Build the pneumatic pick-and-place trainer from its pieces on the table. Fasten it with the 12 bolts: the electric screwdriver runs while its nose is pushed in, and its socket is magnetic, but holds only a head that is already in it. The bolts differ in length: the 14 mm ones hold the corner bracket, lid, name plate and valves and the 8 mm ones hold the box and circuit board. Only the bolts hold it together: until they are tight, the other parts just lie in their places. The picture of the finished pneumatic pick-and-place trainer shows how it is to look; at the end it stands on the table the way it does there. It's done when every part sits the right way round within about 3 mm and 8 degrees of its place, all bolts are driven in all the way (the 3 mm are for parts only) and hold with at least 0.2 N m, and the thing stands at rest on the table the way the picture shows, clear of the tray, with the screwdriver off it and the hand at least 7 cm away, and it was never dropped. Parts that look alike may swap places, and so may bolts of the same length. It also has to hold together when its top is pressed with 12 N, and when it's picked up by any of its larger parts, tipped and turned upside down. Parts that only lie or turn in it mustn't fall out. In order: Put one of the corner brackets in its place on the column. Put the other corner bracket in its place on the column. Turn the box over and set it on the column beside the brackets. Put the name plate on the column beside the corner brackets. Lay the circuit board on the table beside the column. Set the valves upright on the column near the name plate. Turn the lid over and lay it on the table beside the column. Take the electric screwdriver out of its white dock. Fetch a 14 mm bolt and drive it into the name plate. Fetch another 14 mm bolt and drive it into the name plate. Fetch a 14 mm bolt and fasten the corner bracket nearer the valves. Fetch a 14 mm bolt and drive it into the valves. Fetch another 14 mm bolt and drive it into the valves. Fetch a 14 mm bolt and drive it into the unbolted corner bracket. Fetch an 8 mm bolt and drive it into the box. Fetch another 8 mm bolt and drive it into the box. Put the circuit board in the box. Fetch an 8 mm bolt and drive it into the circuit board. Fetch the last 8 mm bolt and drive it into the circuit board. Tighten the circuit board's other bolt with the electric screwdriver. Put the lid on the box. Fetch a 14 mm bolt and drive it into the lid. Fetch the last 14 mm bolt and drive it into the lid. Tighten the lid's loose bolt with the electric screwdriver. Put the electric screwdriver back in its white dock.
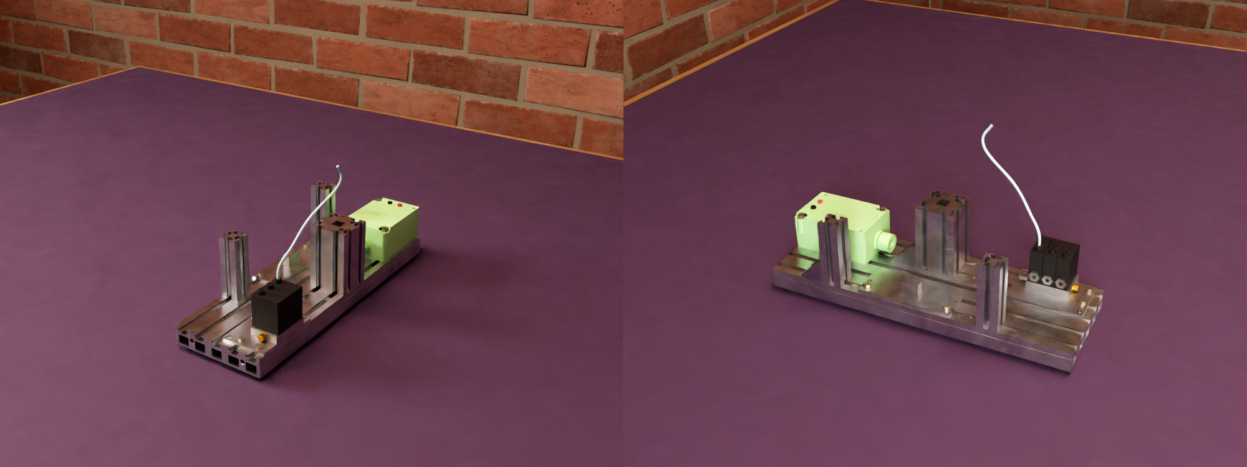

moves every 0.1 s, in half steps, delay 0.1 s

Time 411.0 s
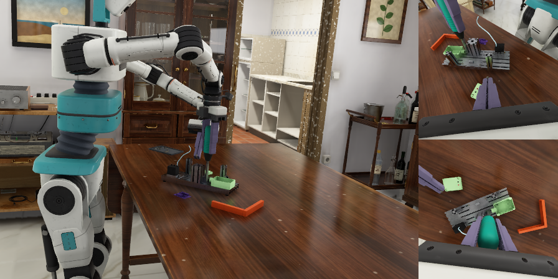C512 R506598644499600501556501417037e484501578 L494616689487571431402499518002e437539753

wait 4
R500508500
hold
R500508500
R500508500
hold
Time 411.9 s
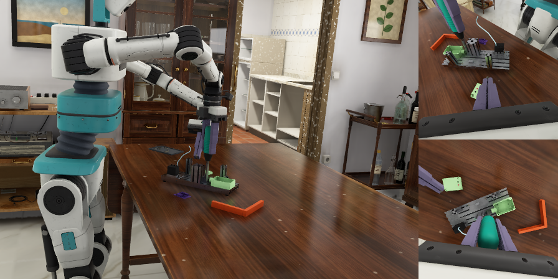C512 R506599644499600501556501417037e484501578 L494616689487571431402499518002e437539754

hold
hold
R500508500
hold
hold
